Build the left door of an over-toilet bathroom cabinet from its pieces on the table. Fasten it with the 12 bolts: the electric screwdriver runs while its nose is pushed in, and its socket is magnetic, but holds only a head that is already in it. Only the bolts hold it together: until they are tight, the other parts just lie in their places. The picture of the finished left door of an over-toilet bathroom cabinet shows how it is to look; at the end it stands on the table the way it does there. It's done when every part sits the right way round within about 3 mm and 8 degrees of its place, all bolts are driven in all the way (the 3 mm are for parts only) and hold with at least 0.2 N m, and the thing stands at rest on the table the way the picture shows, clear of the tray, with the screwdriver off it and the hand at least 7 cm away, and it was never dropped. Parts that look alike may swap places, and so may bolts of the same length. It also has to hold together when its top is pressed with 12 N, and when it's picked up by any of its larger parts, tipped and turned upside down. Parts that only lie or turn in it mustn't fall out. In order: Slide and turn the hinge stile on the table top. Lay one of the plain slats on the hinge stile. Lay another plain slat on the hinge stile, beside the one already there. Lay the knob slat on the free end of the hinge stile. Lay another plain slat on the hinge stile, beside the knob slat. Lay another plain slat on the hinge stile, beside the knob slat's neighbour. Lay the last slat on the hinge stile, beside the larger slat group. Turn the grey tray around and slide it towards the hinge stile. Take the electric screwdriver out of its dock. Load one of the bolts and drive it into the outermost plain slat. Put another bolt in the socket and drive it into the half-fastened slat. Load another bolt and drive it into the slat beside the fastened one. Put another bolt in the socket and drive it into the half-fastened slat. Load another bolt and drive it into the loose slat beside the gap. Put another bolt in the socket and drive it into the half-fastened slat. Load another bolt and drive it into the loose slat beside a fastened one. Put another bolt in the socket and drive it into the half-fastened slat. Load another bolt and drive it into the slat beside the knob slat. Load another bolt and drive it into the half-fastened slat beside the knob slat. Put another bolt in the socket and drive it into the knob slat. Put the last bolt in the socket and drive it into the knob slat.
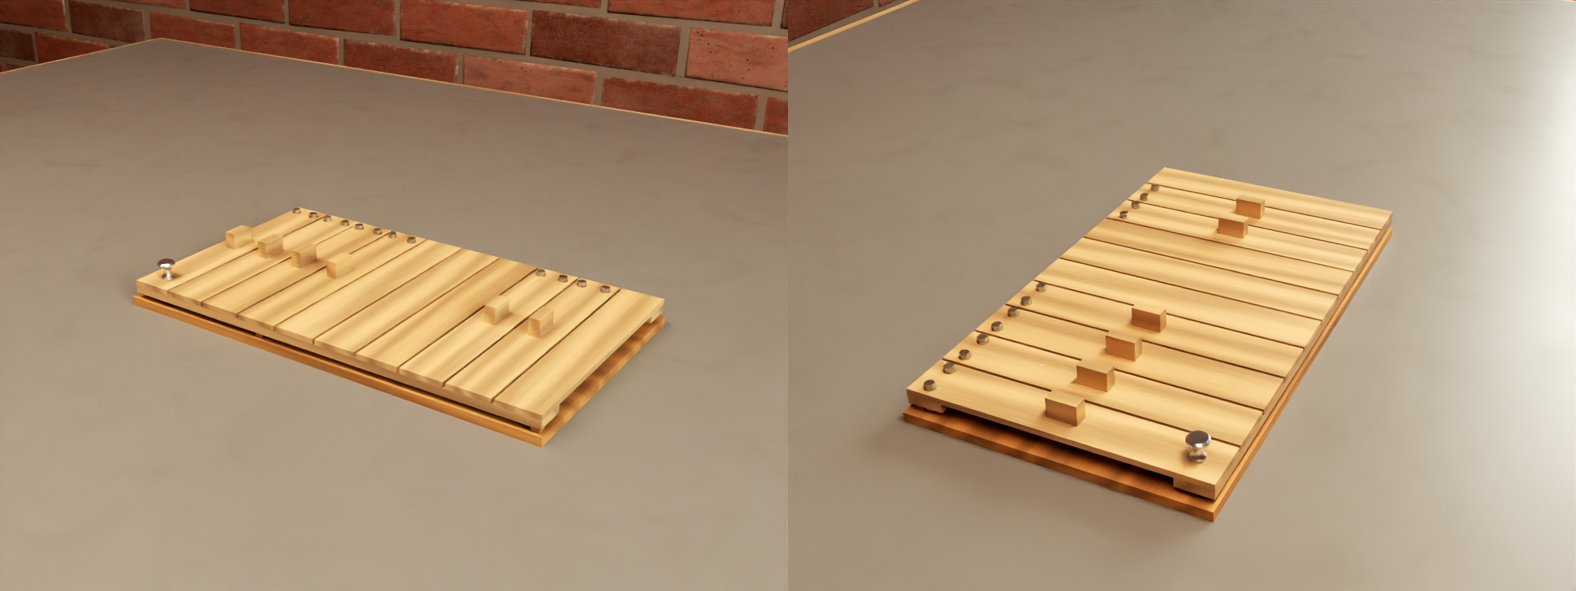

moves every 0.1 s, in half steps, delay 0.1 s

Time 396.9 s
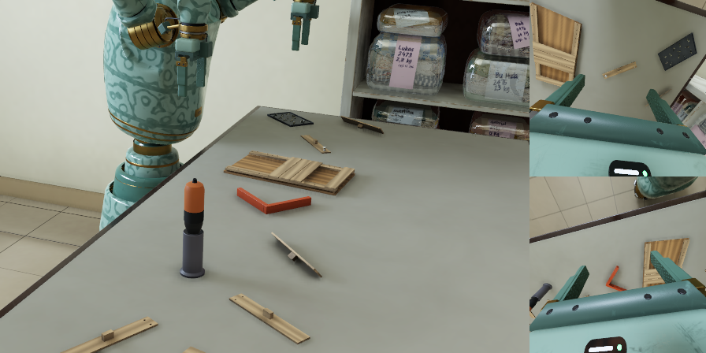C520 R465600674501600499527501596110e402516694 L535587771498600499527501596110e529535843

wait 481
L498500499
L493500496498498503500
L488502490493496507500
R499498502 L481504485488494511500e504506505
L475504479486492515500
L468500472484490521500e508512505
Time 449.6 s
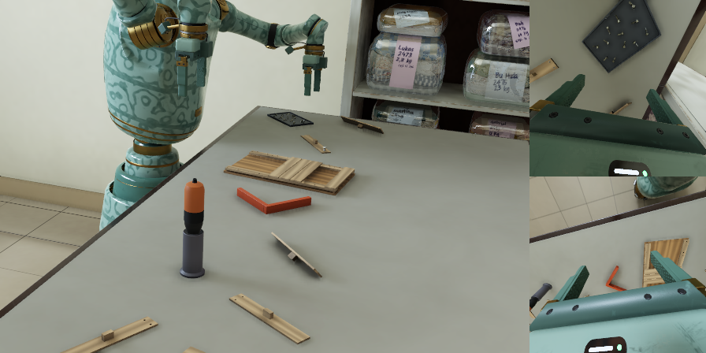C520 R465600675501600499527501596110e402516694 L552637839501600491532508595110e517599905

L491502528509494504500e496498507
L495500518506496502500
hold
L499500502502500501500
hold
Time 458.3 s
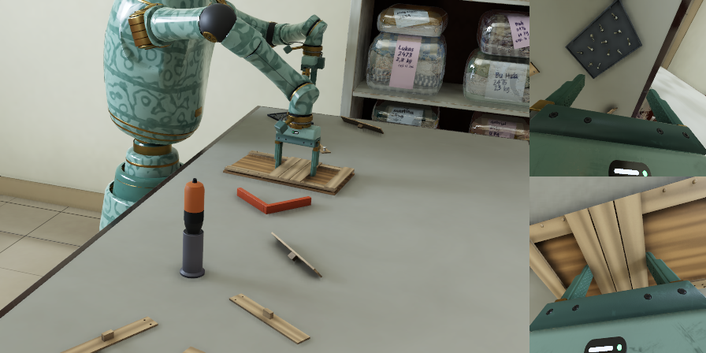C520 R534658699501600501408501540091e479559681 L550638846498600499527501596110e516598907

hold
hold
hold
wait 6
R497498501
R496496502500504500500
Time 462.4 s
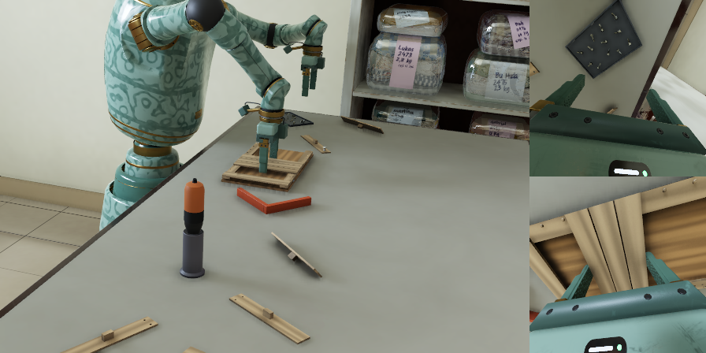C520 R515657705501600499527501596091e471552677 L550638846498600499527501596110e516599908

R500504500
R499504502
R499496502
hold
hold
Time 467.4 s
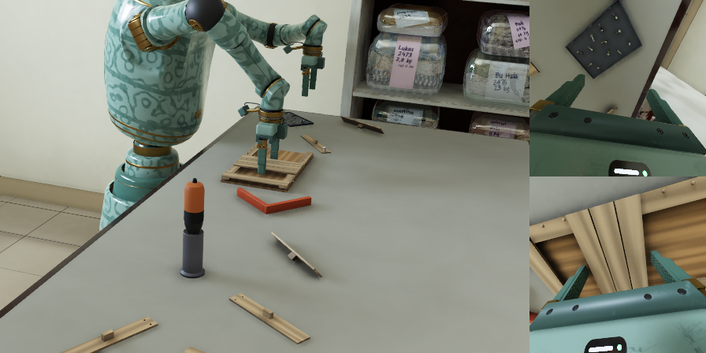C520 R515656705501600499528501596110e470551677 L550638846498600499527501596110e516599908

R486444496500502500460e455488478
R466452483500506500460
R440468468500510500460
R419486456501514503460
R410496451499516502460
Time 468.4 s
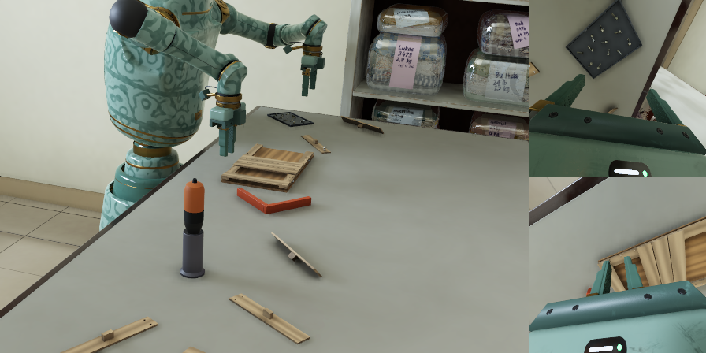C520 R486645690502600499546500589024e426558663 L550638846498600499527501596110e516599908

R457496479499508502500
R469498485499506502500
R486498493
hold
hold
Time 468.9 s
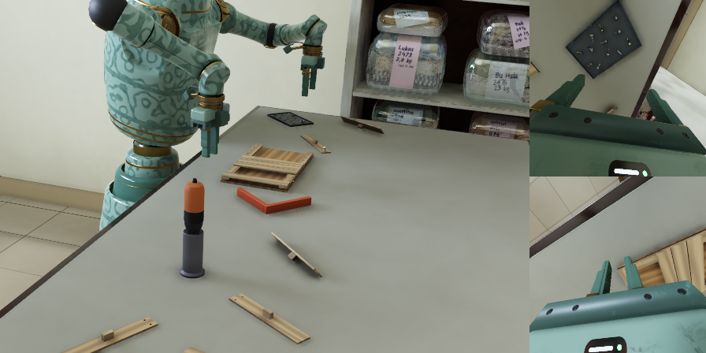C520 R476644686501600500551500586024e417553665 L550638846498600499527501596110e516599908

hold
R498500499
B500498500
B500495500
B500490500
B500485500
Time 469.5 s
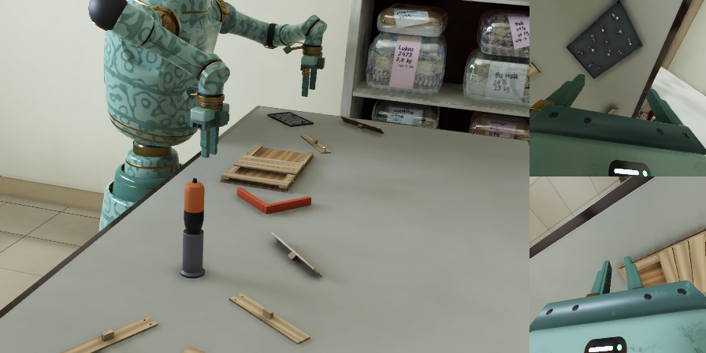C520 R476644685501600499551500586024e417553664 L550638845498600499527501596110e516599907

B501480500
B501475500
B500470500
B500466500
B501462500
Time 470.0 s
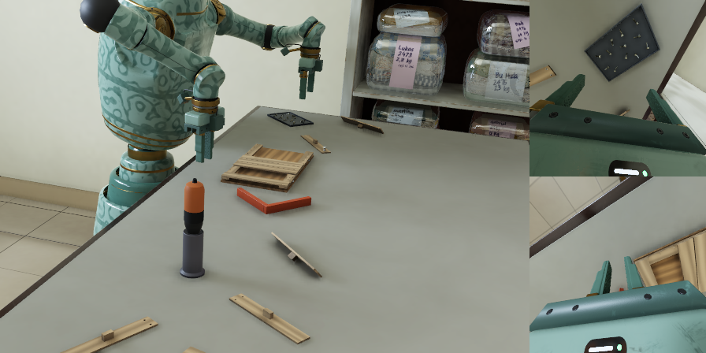C520 R472644672501600499551500586024e413553650 L546638832498600499527501596110e512599892

B501457500
B501453500
B501450500
B501447500
B501444500
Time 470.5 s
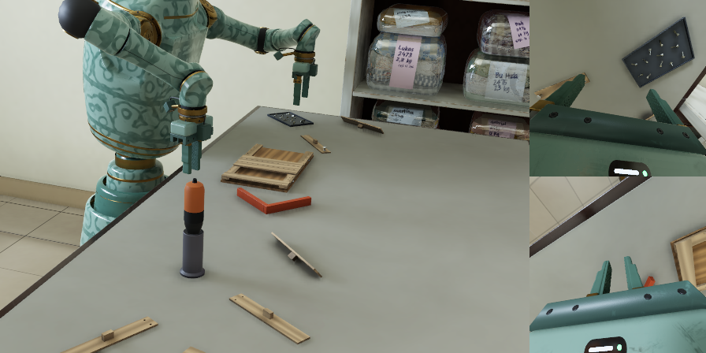C520 R467644651501600499551500586024e408553631 L541638811498600499527501596110e507599873

B501442500
B501440500
B501437500
B501436500
B501435500
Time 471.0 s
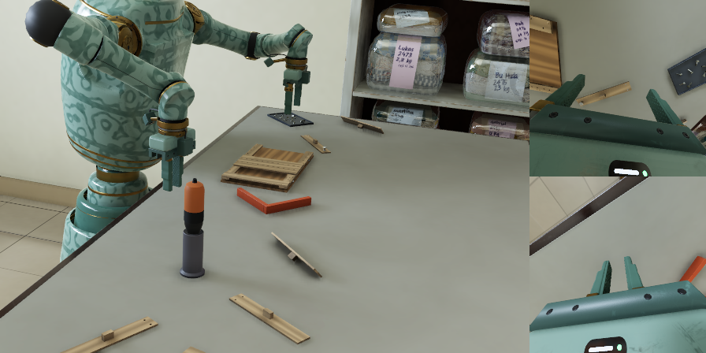C520 R459644620501600499551500586024e400553600 L533638781498600499527501596110e499599842

B501434500
B501433500
B501434500
B501434500
B501435500
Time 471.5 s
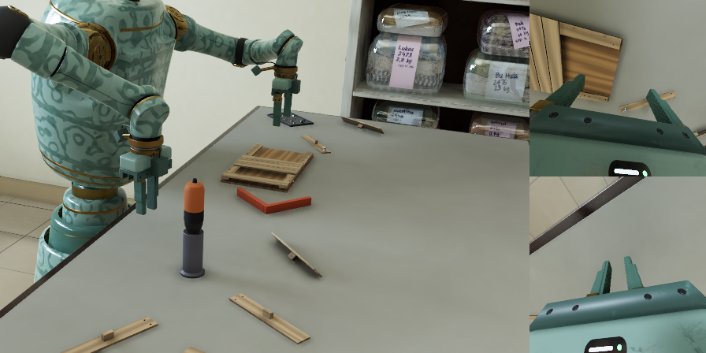C520 R449645582501600500551500586024e389553559 L522638743498600499527501596110e488599801

B501436500
B501438500
B501439500
B501442500
B501445500
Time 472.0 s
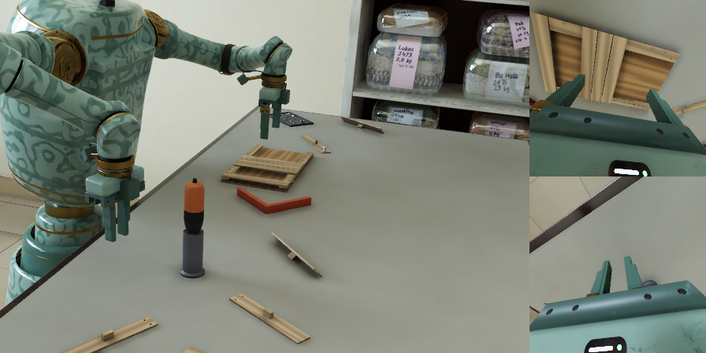C520 R441644553501600500551500586024e382553533 L515638713498600499527501596110e481599775

B501447500
B501450500
B501454500
R499498502 B501458500
B500462500
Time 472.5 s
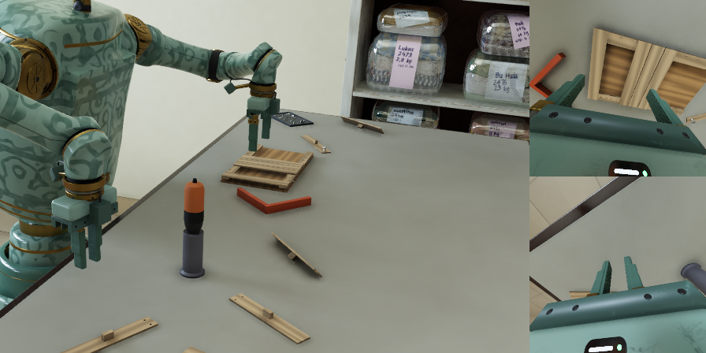C520 R434645526501600500551500586024e375553506 L507638687498600499527501596110e474599748

B500467499
B500471500
B501475500
B501480500
B500485500
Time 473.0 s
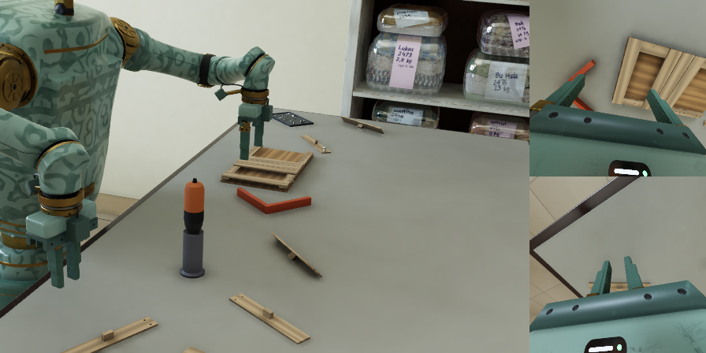C520 R429644509501600500551500586024e370553490 L503638670498600499527501596110e470599732

B500490500
hold
hold
hold
hold
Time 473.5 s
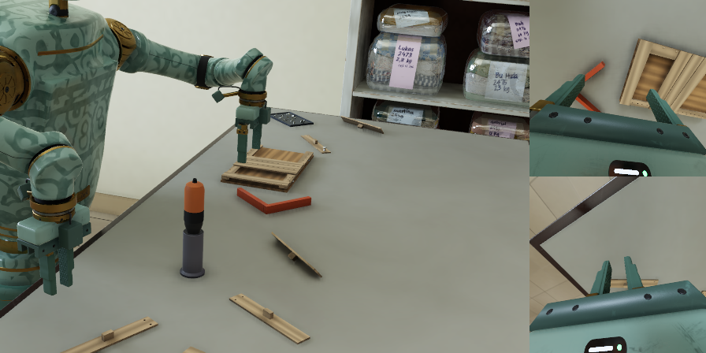C520 R428644505501600499551500586024e369553485 L502638666498600499527501596110e468599727

hold
hold
hold
hold
hold
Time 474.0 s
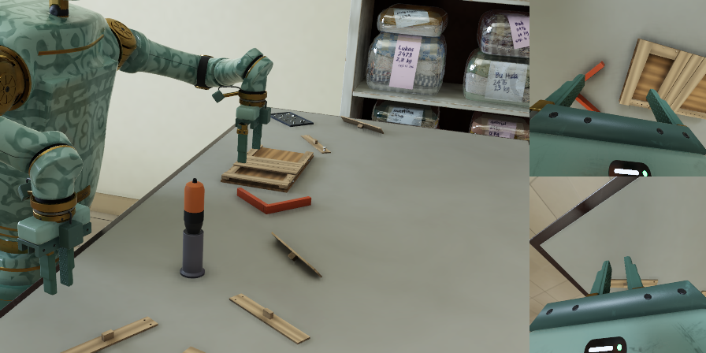C520 R428644505501600500551500586024e369553485 L502638666498600499527501596110e468599727

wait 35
R503500499498500499496
R518500495497500493500
R535498487497500486500
R555500478496500481500
R571500472495500475500
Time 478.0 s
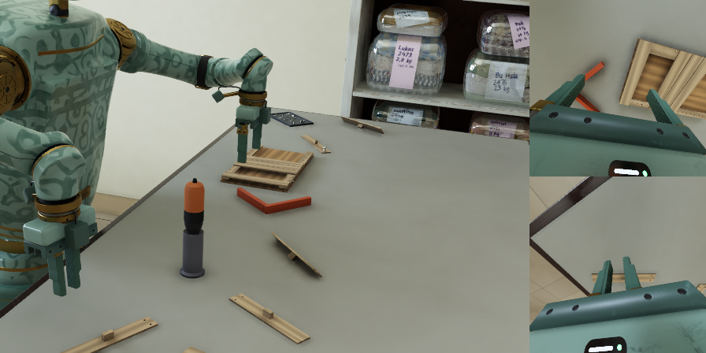C520 R435644502509600497551498586020e369557484 L502638666498600499527501596110e468599727

R584500466491500470500
R591498464489500469500e487638491
R584498466493502474500
R577498469496502481500
R576500471496500488500
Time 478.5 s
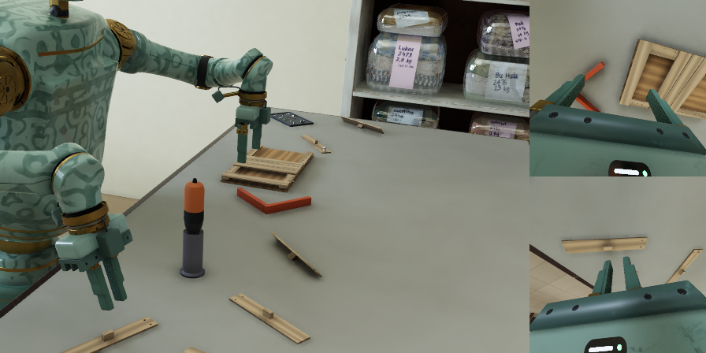C520 R455644494530595492551492586020e367584483 L502638665498600499527501596110e469599727

R586502468495500492500
R594504466498500499500
R596506467502500508500
R595506469503500517500e632544539
R590504468504500524500
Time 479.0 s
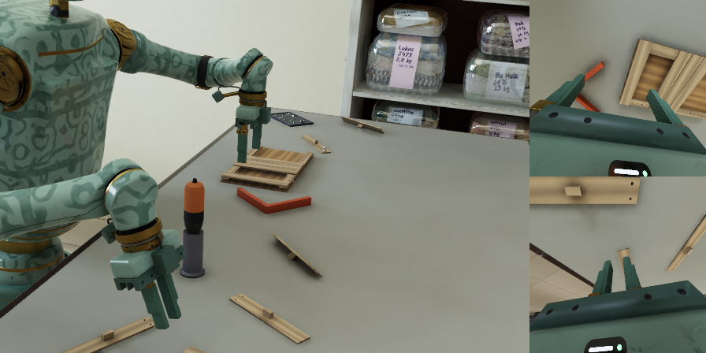C520 R481646484527596492551492586020e395610490 L502638666498600499527501596110e469599727

R585504469505500529500
R574502472505500529500
R562500478505500525500
R547498483504500519500
R532498487501500513500
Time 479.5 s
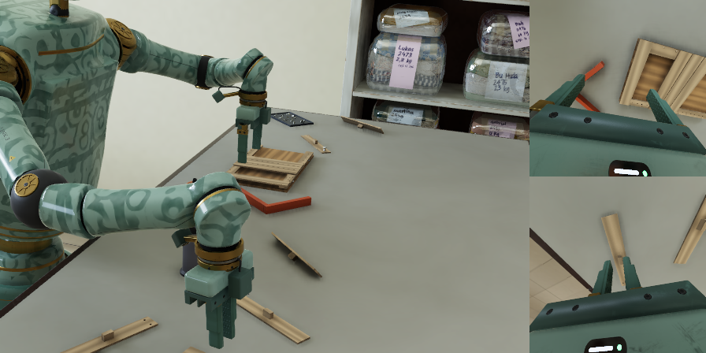C520 R499647477503600499552499586020e430600503 L502638666498600499527501596110e469599727

R514498493498500506500
hold
hold
hold
R500498500
R500498500
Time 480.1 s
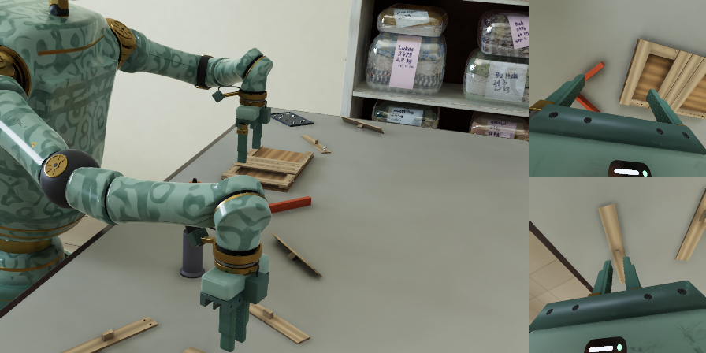C520 R501647476500600498552501586020e435597506 L502638666498600499527501596110e468599727

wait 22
R499506502
R499520502
R499534502
R500540500
R500538500
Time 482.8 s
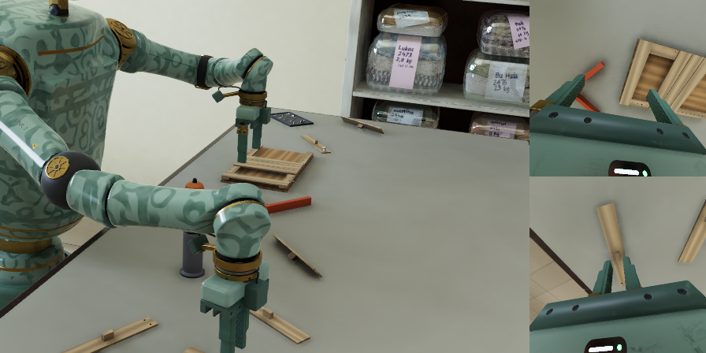C520 R501651476500600498552501586020e435598507 L502638666498600499527501596110e468599727

R500530500
R500518500
R500508500
R500502500
hold
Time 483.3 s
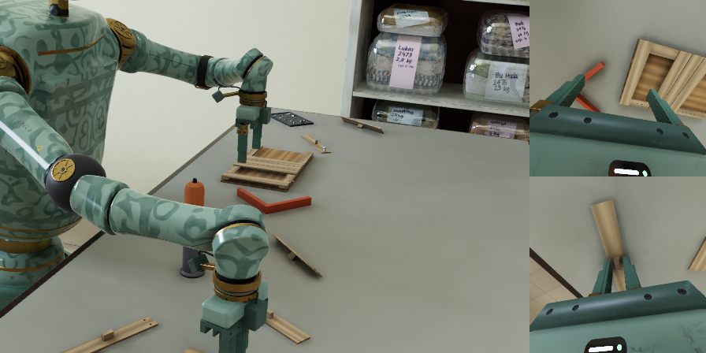C520 R501658476500600498552501586020e436599509 L502638666498600499527501596110e468599727

hold
R500498500500500500480
hold
hold
hold
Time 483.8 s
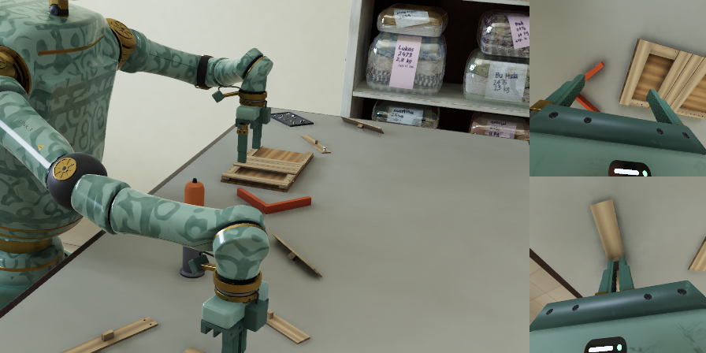C520 R501658476500600498552501586007e437599509 L502638666498600499527501596110e468599727

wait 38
R498496499
R497484501
R499468502
R498450503500498500500
R496434507
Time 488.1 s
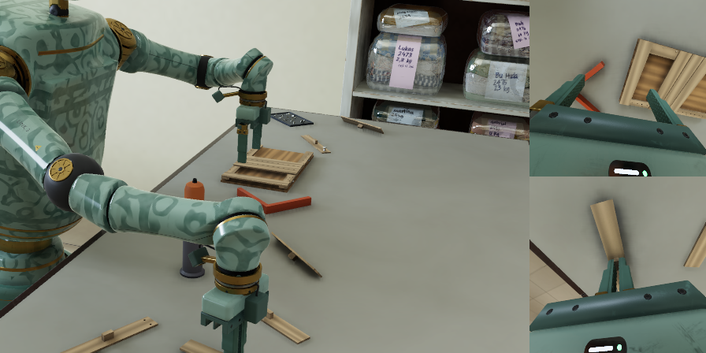C520 R501654476501600498552501586007e436599508 L502638666498600499527501596110e468599727

R491424521500496500500
R488418540502492501500
R487416553502490501500
R488414559502488501500e489478481
R487414561502488501500e486452470
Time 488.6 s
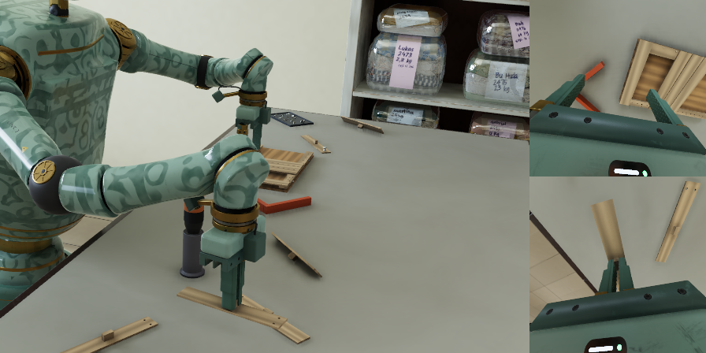C520 R499633485502600498546501589007e431599503 L502638666498600499527501596110e468599727

R485416559501488503500e482432465
R481418559503490502500
R479418558503490502500e486424477
R483416558503488502500e493416486
R487416556503488502500
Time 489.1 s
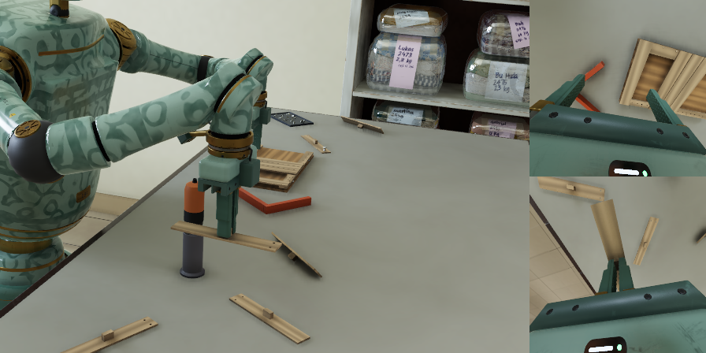C520 R495609502501600498535501594007e427578495 L502638666498600499527501596110e469599727

R491428551502490501500e501428503
R489440546502492501500
R490450534502494501500e498450503
R492464523502494501500
R497480512e496474502
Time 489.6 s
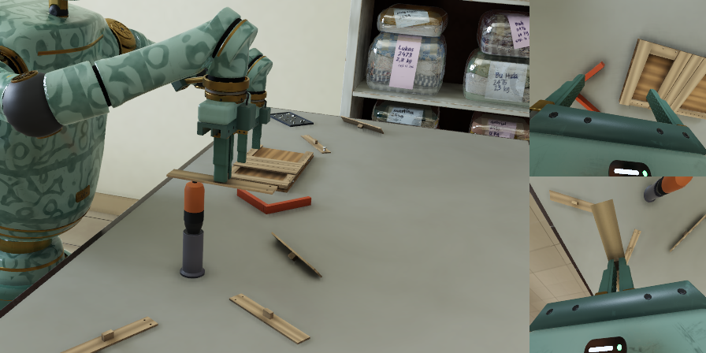C520 R493595512501600499529501596007e427565496 L502638666498600499527501596110e469599727

R497490505
hold
hold
hold
hold
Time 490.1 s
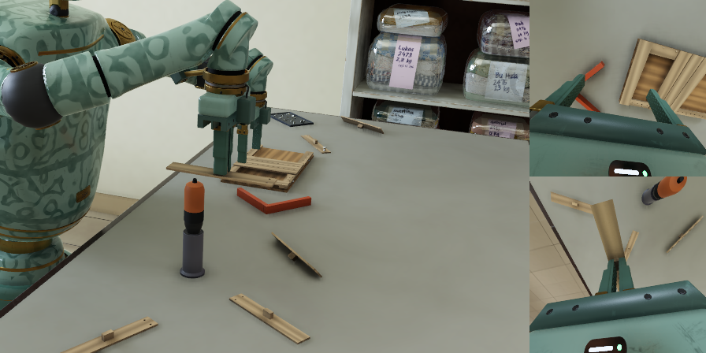C520 R493593513500600499528501596007e426562496 L502638666498600499527501596110e469599727

B500505500
B500513500
B500522500
B500531501
R501498503498500499500 B500540501
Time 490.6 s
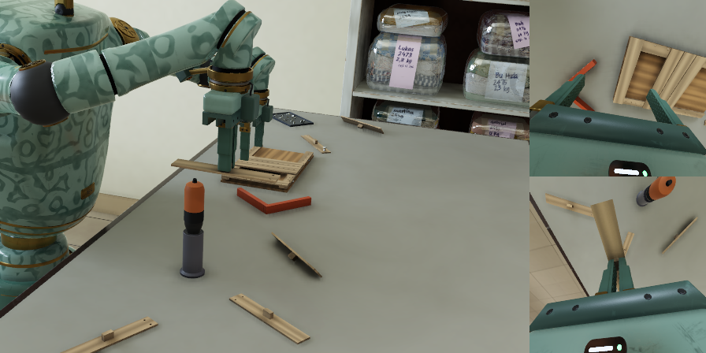C520 R495593521500600500528500596007e429562505 L504638674498600499527501596110e471599736

B499547501
B499552501
B500557501
B500561501
B499563501
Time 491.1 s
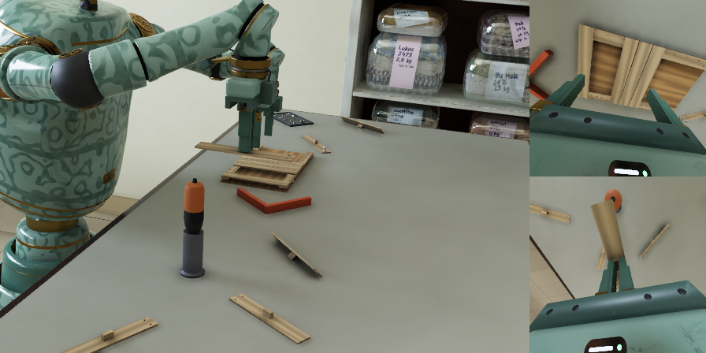C520 R503593550501600499527501596007e437562532 L512638702498600499527501596110e478599764

B499563502
B499561502
B500558501
B500554501
B499549501
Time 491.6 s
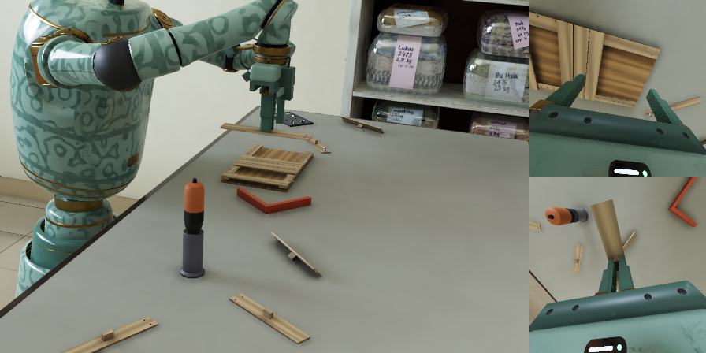C520 R511593578501600499527501596007e444562558 L519638731498600499526501596110e484599789

B499542501
B500534501
B500526501
B500517500
hold
